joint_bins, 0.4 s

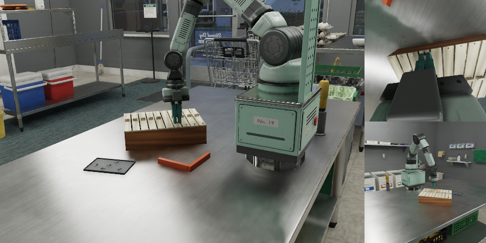R joints 15 46 27 123 -31 23 -96, 367 45 99, -11 11 -99, 75 66 -1, 6. Camera -332 1118 513, 51 -80 -31, -85 -53 -3

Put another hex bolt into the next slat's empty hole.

128 129 127 128 127 127 128 0
